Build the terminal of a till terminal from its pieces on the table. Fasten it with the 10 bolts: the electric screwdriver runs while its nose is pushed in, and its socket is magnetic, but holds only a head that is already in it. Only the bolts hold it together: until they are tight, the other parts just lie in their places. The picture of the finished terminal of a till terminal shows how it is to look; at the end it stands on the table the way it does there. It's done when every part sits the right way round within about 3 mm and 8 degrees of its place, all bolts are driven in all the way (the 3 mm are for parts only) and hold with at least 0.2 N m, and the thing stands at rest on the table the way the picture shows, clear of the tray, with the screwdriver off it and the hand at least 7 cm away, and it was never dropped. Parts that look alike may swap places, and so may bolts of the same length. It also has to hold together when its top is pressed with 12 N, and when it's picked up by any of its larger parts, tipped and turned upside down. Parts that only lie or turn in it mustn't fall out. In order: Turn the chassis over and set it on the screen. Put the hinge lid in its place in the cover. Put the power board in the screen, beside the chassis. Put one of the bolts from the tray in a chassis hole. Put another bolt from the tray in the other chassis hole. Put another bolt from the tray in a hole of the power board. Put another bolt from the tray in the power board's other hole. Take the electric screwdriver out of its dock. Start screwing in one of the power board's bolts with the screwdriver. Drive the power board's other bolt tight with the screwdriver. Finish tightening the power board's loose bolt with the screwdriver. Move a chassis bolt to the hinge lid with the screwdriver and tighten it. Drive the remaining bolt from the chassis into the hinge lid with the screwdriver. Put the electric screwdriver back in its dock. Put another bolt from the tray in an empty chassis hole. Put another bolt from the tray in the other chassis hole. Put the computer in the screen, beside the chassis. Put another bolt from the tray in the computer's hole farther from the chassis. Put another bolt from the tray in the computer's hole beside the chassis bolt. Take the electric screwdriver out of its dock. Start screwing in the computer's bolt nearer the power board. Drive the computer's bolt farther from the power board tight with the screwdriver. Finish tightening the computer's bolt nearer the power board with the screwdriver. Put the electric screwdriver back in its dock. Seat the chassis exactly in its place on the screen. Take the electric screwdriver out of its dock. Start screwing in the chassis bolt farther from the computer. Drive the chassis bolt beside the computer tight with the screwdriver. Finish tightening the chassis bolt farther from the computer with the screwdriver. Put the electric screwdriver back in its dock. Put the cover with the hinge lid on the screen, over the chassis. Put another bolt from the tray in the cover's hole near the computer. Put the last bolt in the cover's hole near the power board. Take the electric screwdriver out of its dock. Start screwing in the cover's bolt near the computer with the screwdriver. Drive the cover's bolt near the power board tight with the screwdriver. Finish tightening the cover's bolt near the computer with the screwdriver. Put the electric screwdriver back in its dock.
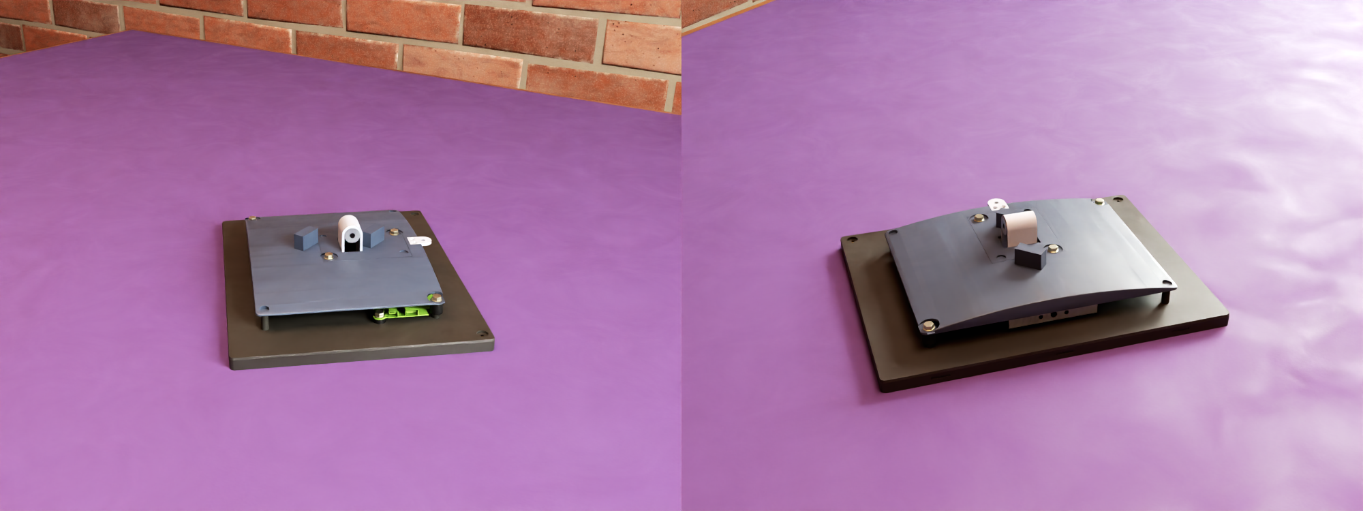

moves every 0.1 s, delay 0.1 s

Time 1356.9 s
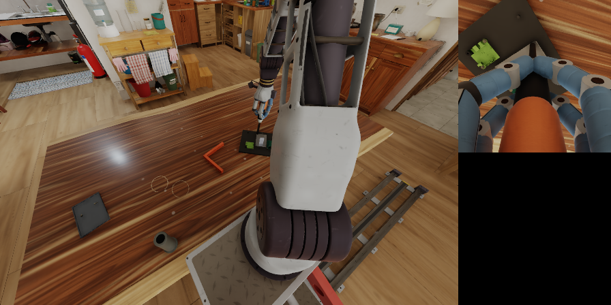C550 R538615411502600500567499574000t519493645i518505646m482507646r482490645e532489341 E466550

hold
Rm500484492
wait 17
R499504500
R499505500
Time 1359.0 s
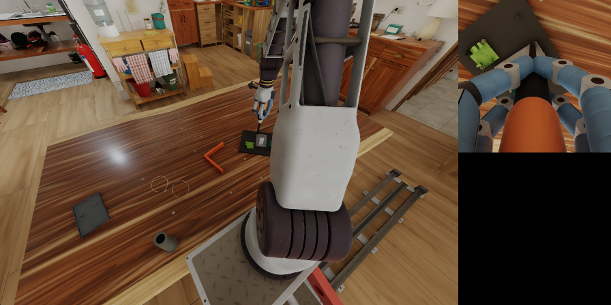C550 R538615411502600500567499574000t519493645i518505646m482507646r482490645e532489341 E466550

hold
Rr500515493
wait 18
R500501499
R500499499
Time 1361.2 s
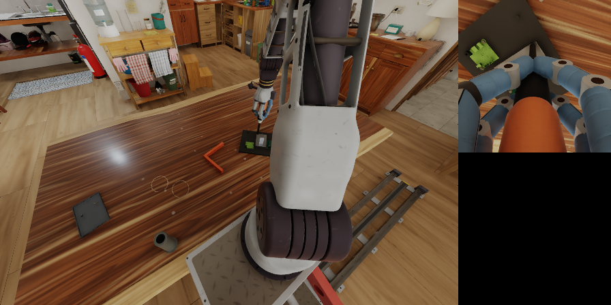C550 R538615411503600500567498574000t519493645i518505646m482507646r482490645e532489341 E466550

R500498499t499509496
R500500500i500484492
hold
hold
